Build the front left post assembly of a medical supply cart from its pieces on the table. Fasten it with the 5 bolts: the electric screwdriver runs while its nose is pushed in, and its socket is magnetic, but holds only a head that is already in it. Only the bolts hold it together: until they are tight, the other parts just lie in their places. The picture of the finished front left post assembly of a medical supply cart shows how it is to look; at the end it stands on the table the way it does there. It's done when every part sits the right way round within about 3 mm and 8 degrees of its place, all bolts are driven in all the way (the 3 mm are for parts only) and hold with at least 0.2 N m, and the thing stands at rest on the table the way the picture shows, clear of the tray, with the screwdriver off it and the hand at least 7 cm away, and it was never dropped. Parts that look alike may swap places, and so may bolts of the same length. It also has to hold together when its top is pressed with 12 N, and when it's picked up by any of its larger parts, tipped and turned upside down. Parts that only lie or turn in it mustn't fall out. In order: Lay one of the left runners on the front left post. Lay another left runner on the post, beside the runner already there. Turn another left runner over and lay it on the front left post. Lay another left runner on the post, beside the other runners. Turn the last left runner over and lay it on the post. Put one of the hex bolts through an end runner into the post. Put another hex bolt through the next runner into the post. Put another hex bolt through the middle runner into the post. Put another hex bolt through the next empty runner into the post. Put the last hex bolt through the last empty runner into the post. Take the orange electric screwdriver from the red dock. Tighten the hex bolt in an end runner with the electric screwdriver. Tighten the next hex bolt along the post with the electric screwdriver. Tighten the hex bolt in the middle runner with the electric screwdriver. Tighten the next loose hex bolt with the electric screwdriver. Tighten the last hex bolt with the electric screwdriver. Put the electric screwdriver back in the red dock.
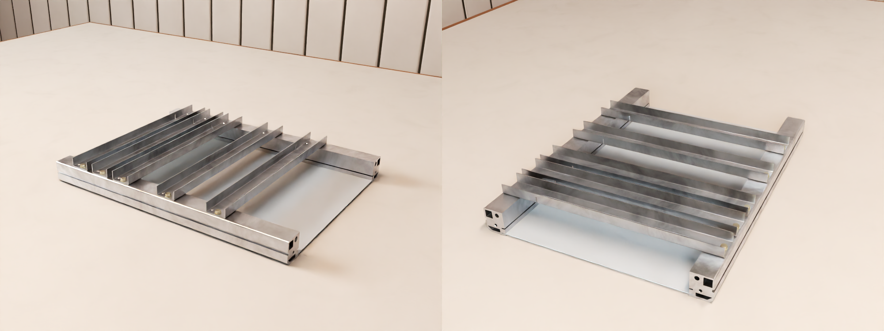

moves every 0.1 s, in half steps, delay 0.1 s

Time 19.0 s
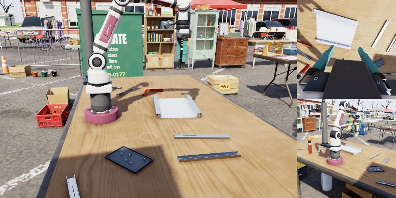C518 R540543527499600500519501402080

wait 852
R500500500500500500460
R501504490500500500460
R503508478500500500460
R504516457500500500460
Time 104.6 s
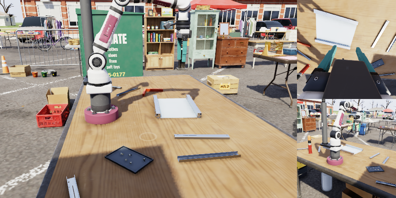C518 R540544524499600501519501402043

R506526439500500500461
R510532421500502500500
R512536411
R511540407
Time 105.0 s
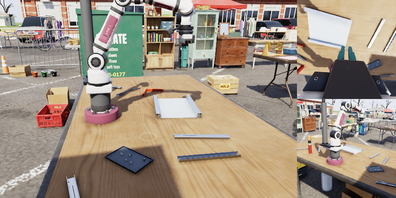C518 R542550510499600501518502402011

R512542405
R512544405
R511546407496502499500
R511546407
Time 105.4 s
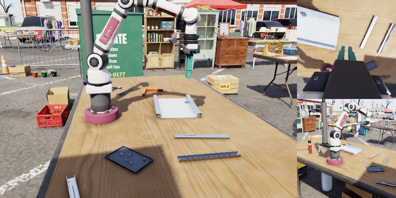C518 R545559490499600501518502402011

R512546405
R511550407
R512552409498502499500
R512552411
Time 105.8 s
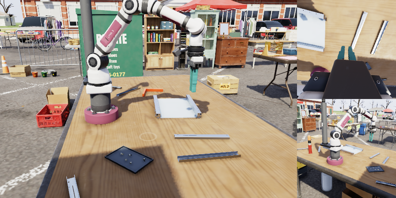C518 R547570470499600501517502401011

R514552412
R514554412
R513558413
R513560413
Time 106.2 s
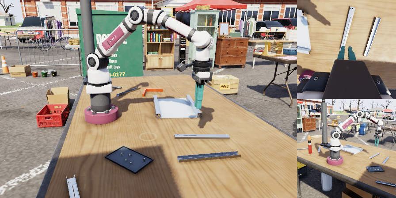C518 R550581452498600502516502401011

R513560413496502499500
R510562415
R508562420
R510560429
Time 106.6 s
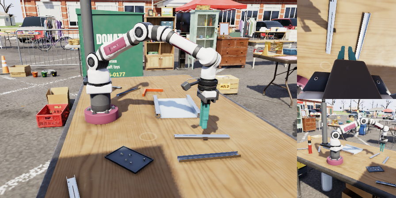C518 R552596433498600501515501401011

R510556440
R508548458499502497500
R507540479
R505530491
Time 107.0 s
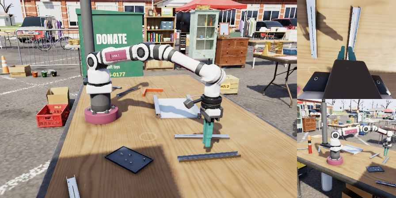C518 R553606426499600501515502401011

R504520495
R501510496
hold
hold
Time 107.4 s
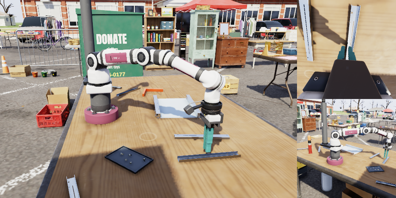C518 R553607425499600501515501401011

hold
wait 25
R500506500
R501512498
R501518496
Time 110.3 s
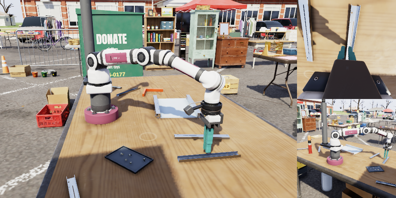C518 R553609425499600501515501401011

R501524496
R501522498
R501514498
R500508500
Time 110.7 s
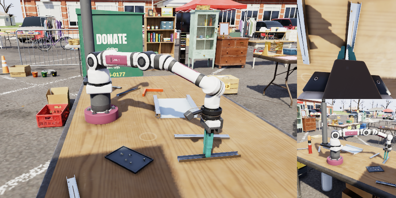C518 R553613425499600501515501401011

hold
hold
R501500498500500500489
hold
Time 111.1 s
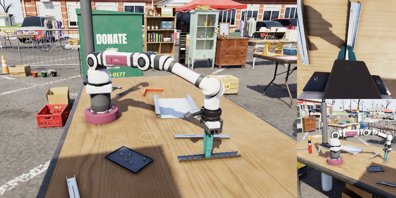C518 R553613425499600501515501401011

hold
hold
hold
hold
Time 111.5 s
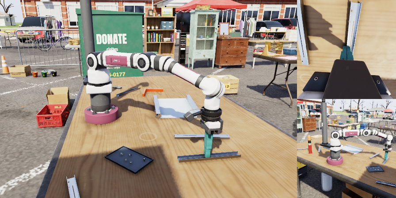C518 R553613425499600501515501401000

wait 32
R499494502
R497486501
R499474502
R499462502500498500500
R500454513500492500500
